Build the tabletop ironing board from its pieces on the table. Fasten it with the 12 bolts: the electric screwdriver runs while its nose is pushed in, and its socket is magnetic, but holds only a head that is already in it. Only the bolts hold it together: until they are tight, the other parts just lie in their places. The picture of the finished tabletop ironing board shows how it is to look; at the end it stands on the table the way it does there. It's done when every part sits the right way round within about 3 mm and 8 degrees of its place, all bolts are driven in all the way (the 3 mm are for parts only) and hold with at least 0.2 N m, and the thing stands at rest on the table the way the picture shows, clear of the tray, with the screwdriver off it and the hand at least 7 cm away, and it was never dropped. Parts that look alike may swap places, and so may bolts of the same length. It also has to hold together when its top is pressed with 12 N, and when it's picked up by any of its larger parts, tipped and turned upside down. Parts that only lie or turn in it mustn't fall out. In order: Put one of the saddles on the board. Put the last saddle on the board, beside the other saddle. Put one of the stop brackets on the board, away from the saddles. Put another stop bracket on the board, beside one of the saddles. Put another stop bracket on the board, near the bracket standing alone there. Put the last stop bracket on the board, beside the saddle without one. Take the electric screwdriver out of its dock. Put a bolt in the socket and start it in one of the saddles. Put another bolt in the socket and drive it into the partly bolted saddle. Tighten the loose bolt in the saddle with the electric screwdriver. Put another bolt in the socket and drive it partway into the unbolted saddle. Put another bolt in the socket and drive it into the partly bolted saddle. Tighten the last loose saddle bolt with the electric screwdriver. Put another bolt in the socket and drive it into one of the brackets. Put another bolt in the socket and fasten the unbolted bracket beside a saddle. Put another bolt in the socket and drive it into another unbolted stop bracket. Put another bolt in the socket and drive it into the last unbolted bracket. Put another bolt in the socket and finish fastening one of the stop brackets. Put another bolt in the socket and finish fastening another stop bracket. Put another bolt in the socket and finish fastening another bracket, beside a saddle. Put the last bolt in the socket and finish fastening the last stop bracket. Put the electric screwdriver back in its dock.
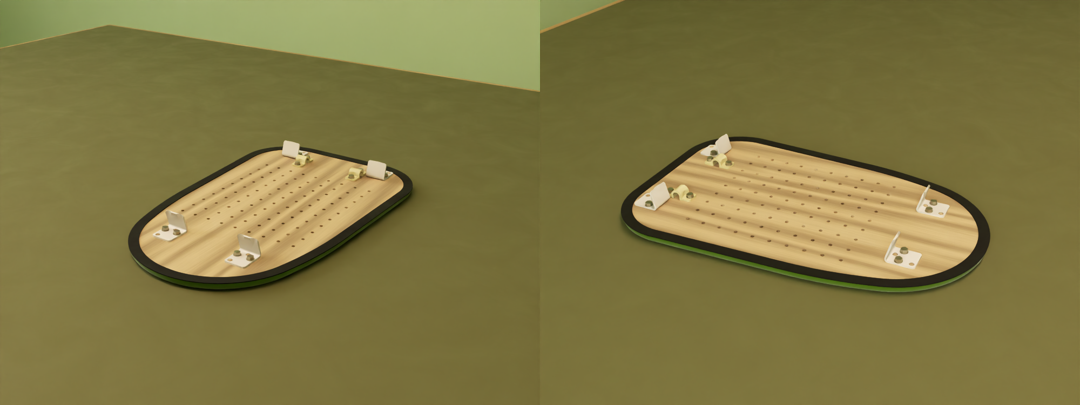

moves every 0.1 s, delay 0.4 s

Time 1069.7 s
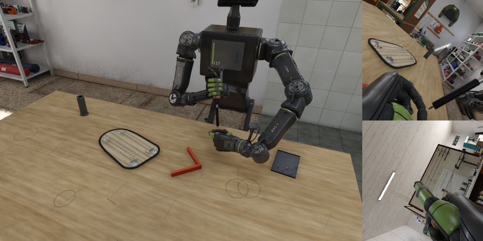C532 R543602479534452419406480473000t566595580i521533568m505529560r489527561l471544574e499665565 L539657473487519597599503513000t518459605i519447607m507456567r490458559l478459553e617612471

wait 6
R498494503 L501501500499500501500t500499500m500500501r500500501l501500501
R496486506 L505505499496501501500t500503500i500497500m500500502r500501503l501501502
R486487500502501501500 L513507499491502503500t500506501i499494501r500501505l501502503
R470497488505502501500 L523506500484503506500t500507501i499493501m500502505r500500504l500501502
R460505479506502502500 L530505500479504507500r500499503l500500502
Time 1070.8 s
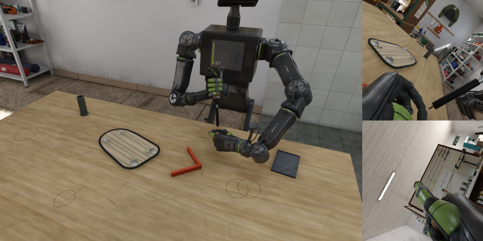C532 R543602480534452419406480473000t566595580i521533568m505529560r489527561l471544574e499665565 L539657473487520597599504513000t518459606i519447607m507456567r490459559l478459554e617612471

R457508475507502502500 L533504501478505507500r500500502l500500502
R457508474507502502500e471489498 L529503501481504506500m500499502
R457509475508503502500 L521502502486503505500l500500502
R458509475508503501500 L511501502492502503500r500501501
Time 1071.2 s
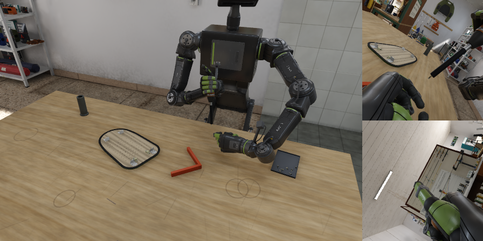C532 R532600475533457416406480474000t566595580i521533568m505529560r489527561l471544574e492664566 L548661472488539592599514507001t518465606i518440608m507458572r490459564l479461557e624610471

R459510475508503501500 L504500501m499499501
R460510475507503502500e477486497 L500499501499500500500
R460509476507502502500
R459509475508503502500
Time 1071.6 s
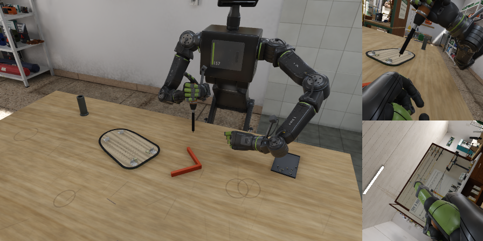C532 R513605464531467411405481475000t566595580i521533568m505529560r489527561l471544574e481659566 L558664471488556582597522499003t518466607i518440608m507457573r490460566l479461559e634606472

R459510474508503502500
R458510473508503502500
R457509475508503502500
R456507475508502502500
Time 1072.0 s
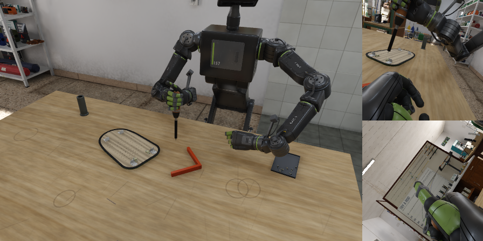C532 R495610453528477407405481476000t566595580i521533568m505529560r489527561l471544574e472653565 L558664471488557581597522498003t518466607i518440608m506457574r490460566l479461559e634605472

R456507474507502502500
R457508474507503502500
R461512477508503501500
R472516483506502501500
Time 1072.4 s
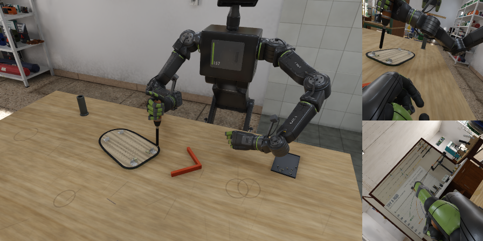C532 R476615441525488404404482477000t566595580i521533568m505529560r489527561l471544574e466647561 L558664471488557581597522498003t518466607i518440608m506457574r490460566l479461559e634605472

R486522492504501501500
R496521499
R500512501
R501505501
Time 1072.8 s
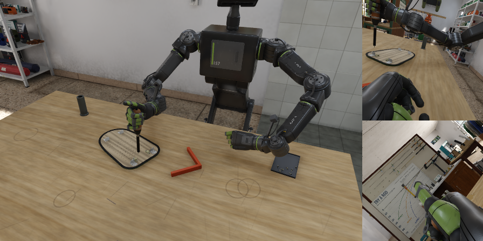C532 R459621432522497402404482479000t566595580i521533568m505529560r489527561l471544574e463641557 L558664471488557581598522498003t518466607i518440608m506457574r490460566l479461559e634605472

R501502501
R501502501
hold
hold
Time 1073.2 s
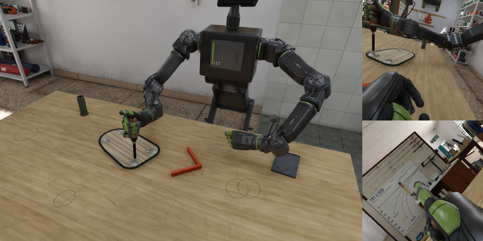C532 R458628431522498402404482479000t566595580i521533568m505529560r489527561l471544574e465644557 L558664471488557581597522498003t518466607i518440608m506457574r490460566l479461559e634605472

hold
hold
hold
hold
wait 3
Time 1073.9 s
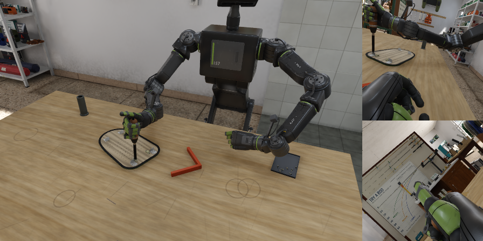C532 R458629431522498402404482479000t566595580i521533568m505529560r489527561l471544574e466644557 L558664471488557581597522498003t518466607i518440608m506457574r490460566l479461559e634605472

hold
hold
hold
hold
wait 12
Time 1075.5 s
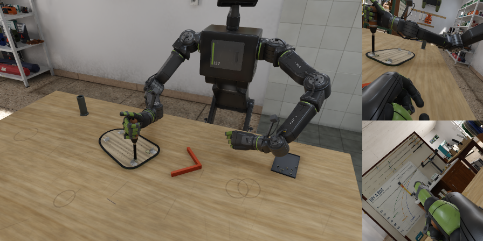C532 R458629431522498402404482479000t566595580i521533568m505529560r489527561l471544574e466644557 L558664471488557581597522498003t518466607i518440608m506457574r490460566l479461559e634605472

hold
hold
hold
hold
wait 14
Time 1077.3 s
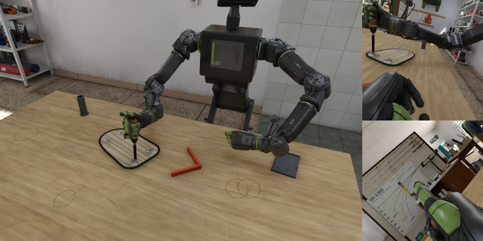C532 R458629431522498402404482479000t566595580i521533568m505529560r489527561l471544574e466644557 L558664471488557581597522498003t518466607i518440608m506457574r490460566l479461559e634605472

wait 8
R499499501
R498499502500500500500
R498501502
R499503502500500500500
R500504501
R500504501
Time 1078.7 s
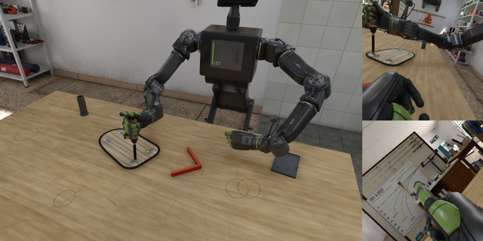C532 R458629431522498402404482479000t566595580i521533568m505529560r489527561l471544574e466644557 L558664471488557581597522498003t518466607i518440608m506457574r490460566l479461559e634605472

R500502501
hold
hold
hold
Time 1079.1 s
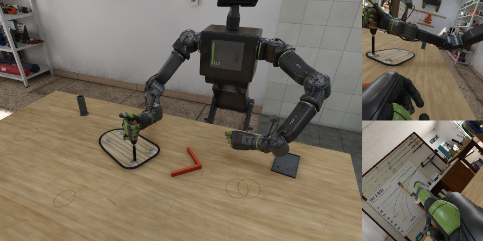C532 R458631431522498402404483479000t566595580i521533568m505529560r489527561l471544574e467645558 L558664471488557581597522498003t518466607i518440608m506457574r490460566l479461559e634605472

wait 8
R500500501
R499502501
R499503501
hold
hold
R500499501
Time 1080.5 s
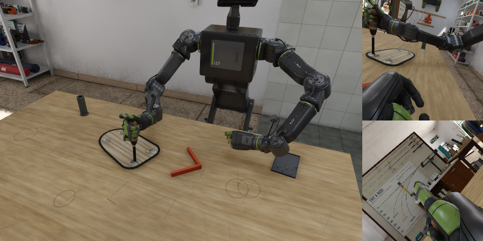C532 R457632431522498402404482479000t566595580i521533568m505529560r489527561l471544574e467646558 L558664471488557581597522498003t518466607i518440608m506457574r490460566l479461559e634605472

hold
hold
hold
hold
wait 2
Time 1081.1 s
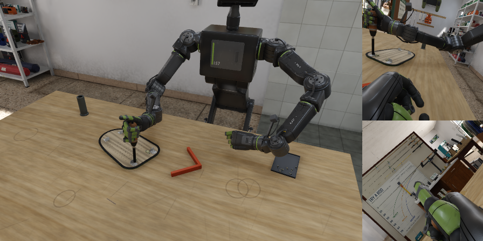C532 R457633431521498402404483479000t566595580i521533568m505529560r489527561l471544574e467646558 L558664471488557581597522498003t518466607i518440608m506457574r490460566l479461559e634605472

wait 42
R500500501 L505500499499500500500
R500502502499500500500e500500500 L513501494498499499500
R500504503 L523504488496497498500
R500507503499500500500 L532506483493496497500
R499508503 L537507479490493495500
R498508503498500499500 L537507477488489494500
R498508503 L537505475486486492500
R498510503498500499500 L538504474484484490500
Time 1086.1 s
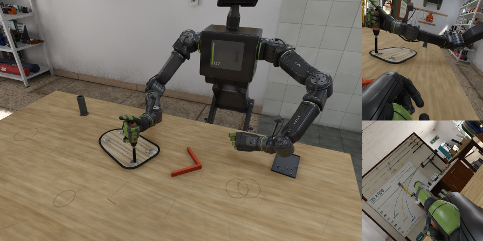C532 R457633432521497402404482479000t566595580i521533568m506529560r489527561l471544574e468646558 L565665467487561578598520500003t518466607i518440608m506457574r490460566l479461559e639604473

L539503473483482489500e534480519
Re505506502 L538503474483480488500
R498510503 L539502475482480487500
L541502477482480486500
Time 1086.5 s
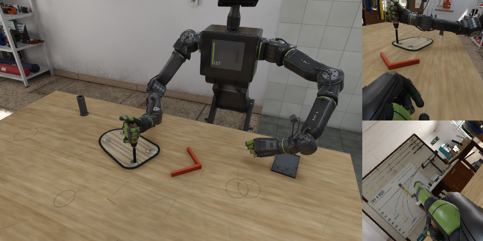C532 R457634432521496402404482480000t566595580i521533568m506529560r489527561l471544574e468647558 L581669455482576563598512514003t518466607i518440608m506457574r490460566l479461559e654598478

L537501478482481487500e528492526
Rr499502495 L530508481484483488500
R499509502 L519513487489488491500e510504511
Re505504502 L507516494495495496500
